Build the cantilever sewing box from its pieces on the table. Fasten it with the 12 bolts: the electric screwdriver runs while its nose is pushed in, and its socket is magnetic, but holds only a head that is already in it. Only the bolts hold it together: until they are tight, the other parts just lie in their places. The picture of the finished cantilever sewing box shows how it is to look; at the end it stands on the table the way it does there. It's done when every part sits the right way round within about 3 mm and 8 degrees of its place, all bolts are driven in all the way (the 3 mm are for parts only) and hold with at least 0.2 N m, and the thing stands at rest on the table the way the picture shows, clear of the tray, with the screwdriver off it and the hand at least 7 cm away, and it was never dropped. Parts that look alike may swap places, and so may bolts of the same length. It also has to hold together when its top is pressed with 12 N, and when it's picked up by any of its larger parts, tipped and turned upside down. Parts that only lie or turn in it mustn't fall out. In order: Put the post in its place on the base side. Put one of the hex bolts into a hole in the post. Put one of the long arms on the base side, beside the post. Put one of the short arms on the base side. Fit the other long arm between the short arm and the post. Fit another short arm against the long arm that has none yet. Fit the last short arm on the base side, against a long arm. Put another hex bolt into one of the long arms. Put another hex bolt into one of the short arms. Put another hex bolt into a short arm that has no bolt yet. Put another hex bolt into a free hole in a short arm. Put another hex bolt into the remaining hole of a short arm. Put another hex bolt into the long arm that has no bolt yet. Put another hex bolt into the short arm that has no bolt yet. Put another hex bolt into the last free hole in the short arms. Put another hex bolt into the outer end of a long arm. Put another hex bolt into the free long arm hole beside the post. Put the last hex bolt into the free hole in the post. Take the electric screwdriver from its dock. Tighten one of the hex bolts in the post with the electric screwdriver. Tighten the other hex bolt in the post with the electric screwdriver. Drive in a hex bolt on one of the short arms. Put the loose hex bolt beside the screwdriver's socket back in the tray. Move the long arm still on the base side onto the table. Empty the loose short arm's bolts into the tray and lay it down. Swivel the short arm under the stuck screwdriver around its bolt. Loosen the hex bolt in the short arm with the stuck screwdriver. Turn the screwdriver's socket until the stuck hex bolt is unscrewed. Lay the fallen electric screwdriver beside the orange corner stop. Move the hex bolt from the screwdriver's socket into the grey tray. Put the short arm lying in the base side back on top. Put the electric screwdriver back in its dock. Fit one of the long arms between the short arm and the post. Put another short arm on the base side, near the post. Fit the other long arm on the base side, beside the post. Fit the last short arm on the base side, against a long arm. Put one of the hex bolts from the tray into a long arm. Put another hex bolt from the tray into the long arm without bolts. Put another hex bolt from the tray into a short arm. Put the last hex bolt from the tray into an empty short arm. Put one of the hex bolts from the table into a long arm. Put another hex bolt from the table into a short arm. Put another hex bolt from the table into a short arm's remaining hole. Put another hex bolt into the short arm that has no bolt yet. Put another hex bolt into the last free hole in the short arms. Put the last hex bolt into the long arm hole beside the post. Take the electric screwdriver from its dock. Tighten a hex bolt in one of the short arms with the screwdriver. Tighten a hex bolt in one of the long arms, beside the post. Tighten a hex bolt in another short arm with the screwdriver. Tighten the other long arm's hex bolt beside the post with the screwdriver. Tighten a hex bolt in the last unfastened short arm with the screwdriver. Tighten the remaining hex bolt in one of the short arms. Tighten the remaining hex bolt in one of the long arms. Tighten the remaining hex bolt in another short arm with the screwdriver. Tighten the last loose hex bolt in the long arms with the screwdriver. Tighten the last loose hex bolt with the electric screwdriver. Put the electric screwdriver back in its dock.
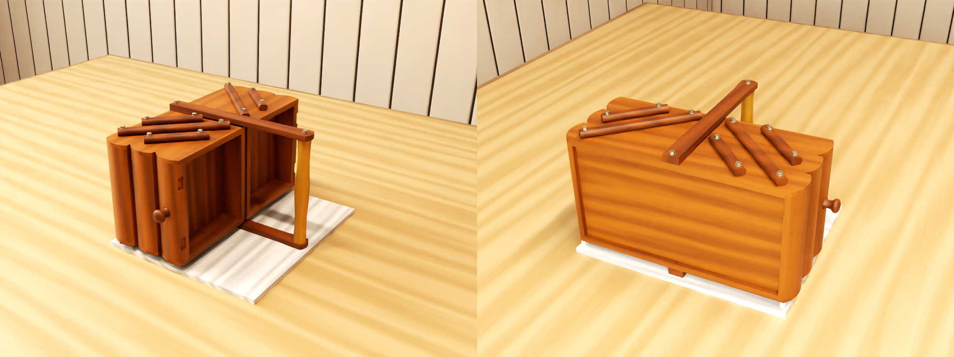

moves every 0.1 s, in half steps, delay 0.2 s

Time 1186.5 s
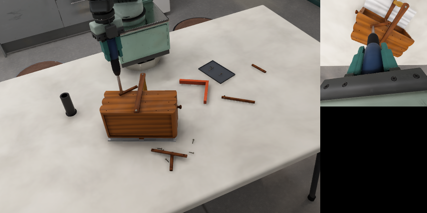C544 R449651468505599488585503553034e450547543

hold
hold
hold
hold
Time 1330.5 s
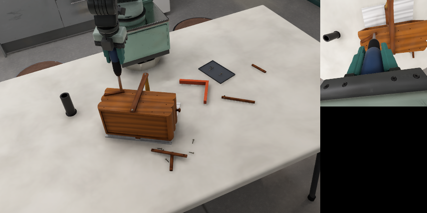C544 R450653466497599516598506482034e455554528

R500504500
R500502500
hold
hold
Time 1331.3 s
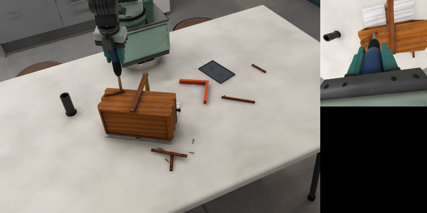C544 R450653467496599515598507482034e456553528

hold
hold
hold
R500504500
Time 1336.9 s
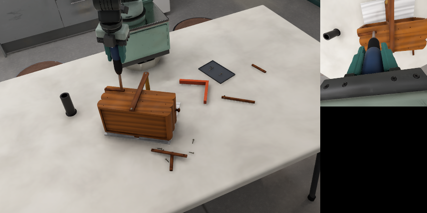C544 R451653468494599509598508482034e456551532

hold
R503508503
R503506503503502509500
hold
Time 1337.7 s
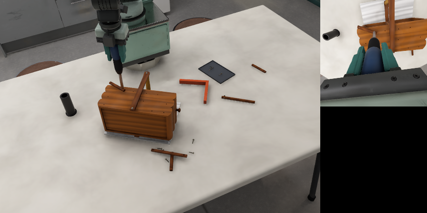C544 R451653468495599510598507482035e456551532

R504508504
hold
hold
hold
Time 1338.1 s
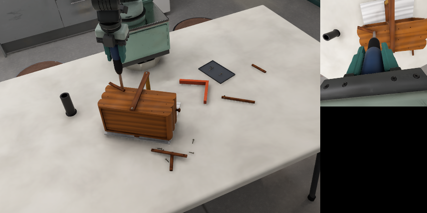C544 R451653468495599510598507481035e456551532

hold
hold
R503506503
hold
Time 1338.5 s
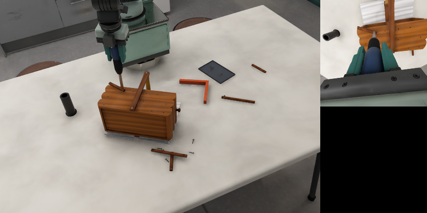C544 R451653468495599510598507481035e456551532

hold
hold
hold
hold
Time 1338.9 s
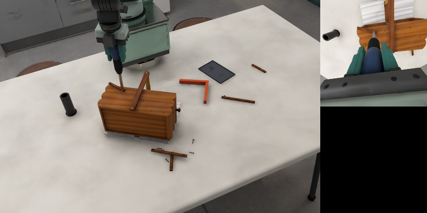C544 R451653468495599510598506481035e456551532

hold
hold
hold
hold
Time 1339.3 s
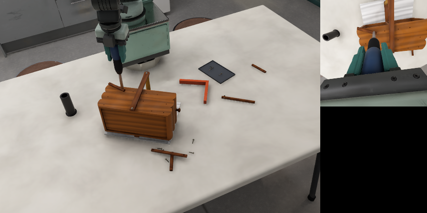C544 R451653468495599510598506482035e456551532

R500506503501498507500
R497506503500498506500
R494506503497498503500
R491506503497498500500
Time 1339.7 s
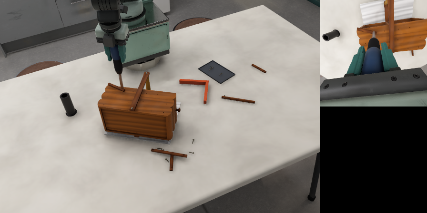C544 R450653468496599510598506482035e455551532

R489504502496500498500
R489502502494500497500
R490500501494498497500
R489500500494498497500
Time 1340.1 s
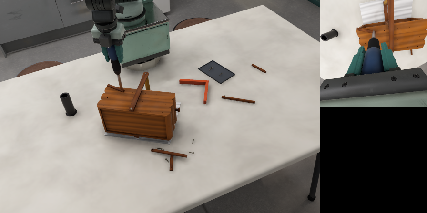C544 R448653469500600508598501482034e453551533

R492500500496500498500
R493500498
R496500498496500501500
hold
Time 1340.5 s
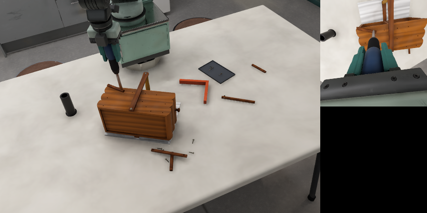C544 R447653469504600506598497482034e452550534

hold
hold
hold
hold
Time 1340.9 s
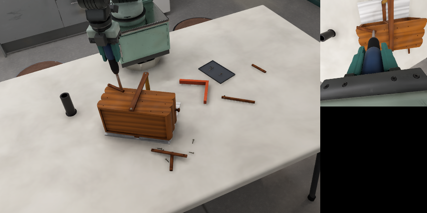C544 R446653469505600506598496482034e452550534

hold
hold
hold
hold
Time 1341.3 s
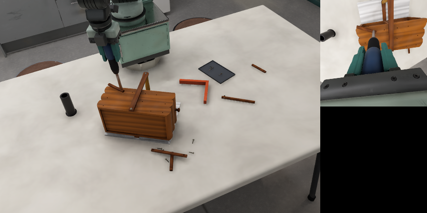C544 R446653469505600506598496482034e452550534

hold
hold
hold
hold
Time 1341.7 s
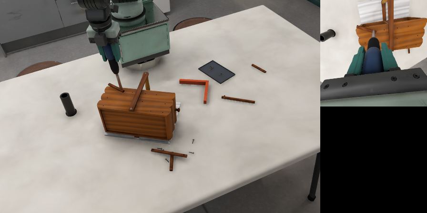C544 R446653469505600505598496482034e452550534

hold
hold
hold
hold
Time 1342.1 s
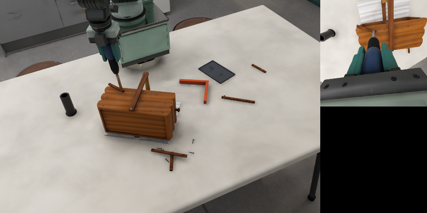C544 R446653469505600505598496482034e452550534

hold
hold
hold
hold
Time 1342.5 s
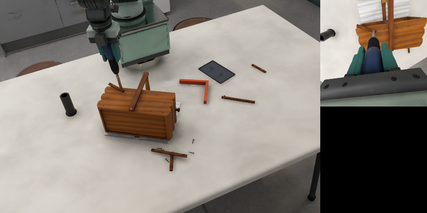C544 R446653469505600505598496482034e452550534

hold
R500500500
hold
hold
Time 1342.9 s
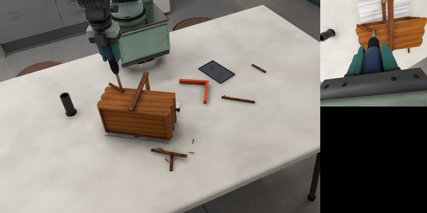C544 R446653469505600505598496482034e452550535

hold
hold
hold
hold
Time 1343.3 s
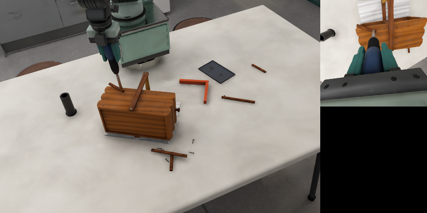C544 R446653469504600505598496482034e452550534

hold
hold
hold
hold
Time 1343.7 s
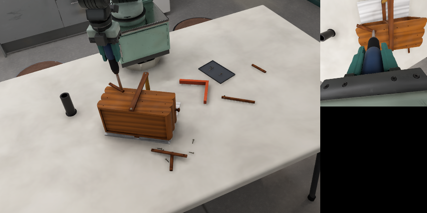C544 R446653469505600505598496482034e452550534

hold
hold
hold
hold
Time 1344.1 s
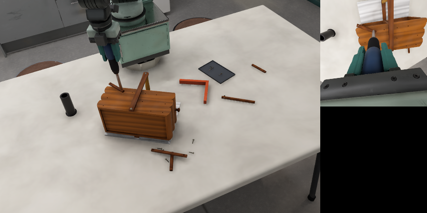C544 R447653469504600505598497482034e452550535

hold
hold
hold
hold
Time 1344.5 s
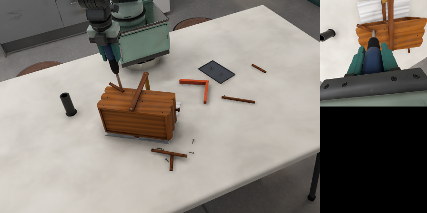C544 R446653469505600505598496482034e452550534

hold
hold
hold
hold
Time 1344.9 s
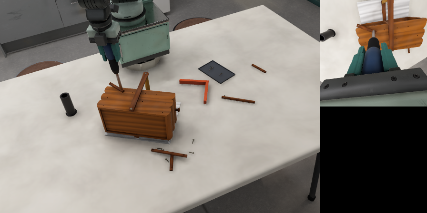C544 R446653469505600505598496482034e452550534

hold
hold
hold
hold
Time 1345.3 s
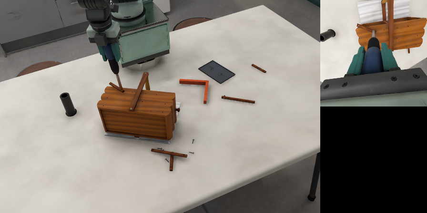C544 R446653469505600505598496482034e452550535

hold
hold
hold
hold
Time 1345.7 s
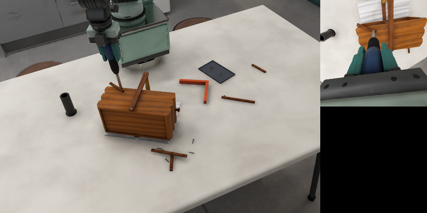C544 R446653469505600505598496482034e452550535

hold
hold
hold
hold
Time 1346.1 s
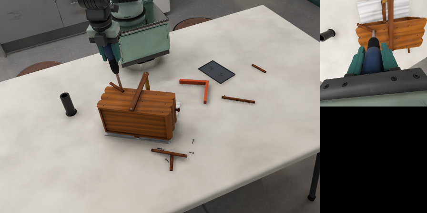C544 R446653469505600505598496482034e452550534

R499502499
hold
hold
R499500499498500504500
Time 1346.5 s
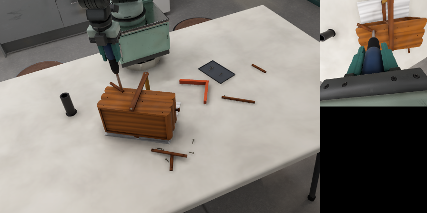C544 R447653469505600505598496482034e452550534

R497500497500500506500
hold
R496500498500500506500
hold
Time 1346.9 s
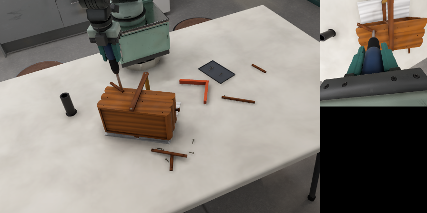C544 R447653469504600506598497482034e452550534

R497500497500498506500
hold
R497500500498500507500
R497500500
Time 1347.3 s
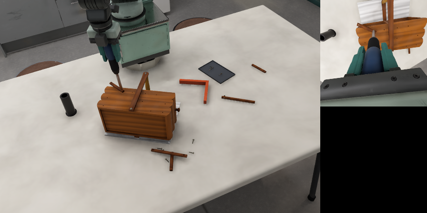C544 R447653469504600507598497483034e452551533

hold
R497500497500500508500
hold
hold
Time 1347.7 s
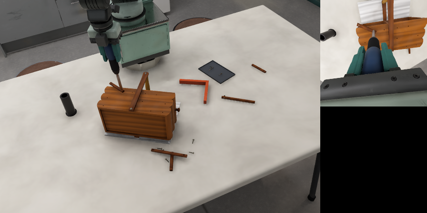C544 R447653469503600506598498482034e452551533

hold
R497500500
hold
hold
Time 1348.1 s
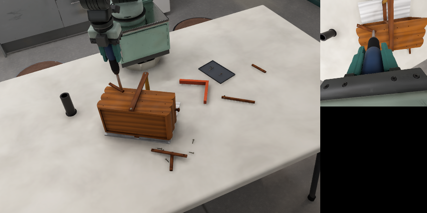C544 R447653469503600507598499482034e452551533

hold
hold
hold
hold
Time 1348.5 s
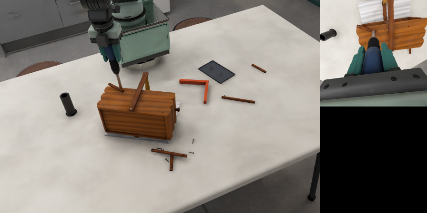C544 R447653469502600507598499482034e452551533

hold
hold
hold
hold
